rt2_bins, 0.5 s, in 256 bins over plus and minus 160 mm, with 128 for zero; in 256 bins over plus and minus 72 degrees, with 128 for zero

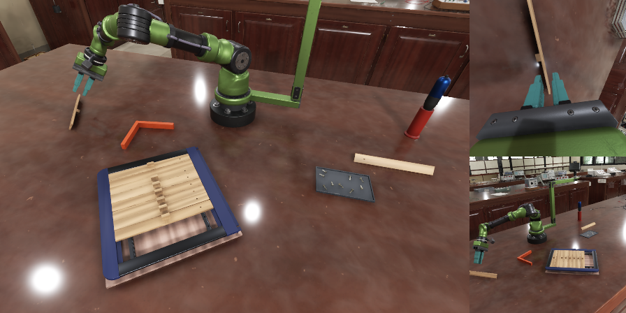R 130 -542 74, 35 -49 -80, 46 -65 60, 21. Camera 785 231 508, -72 -20 -66, -29 96 2

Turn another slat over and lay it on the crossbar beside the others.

0 127 128 124 129 128 127 199
